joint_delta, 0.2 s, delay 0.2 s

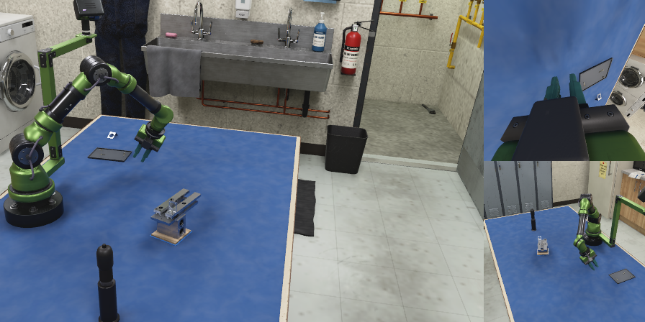R joints -36 39 13 94 3 72 102, 217 370 63, -47 18 -86, -88 -9 47, 22. Camera 770 -1210 832, -10 90 -42, 99 14 6

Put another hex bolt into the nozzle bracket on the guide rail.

R318508477454427407697500
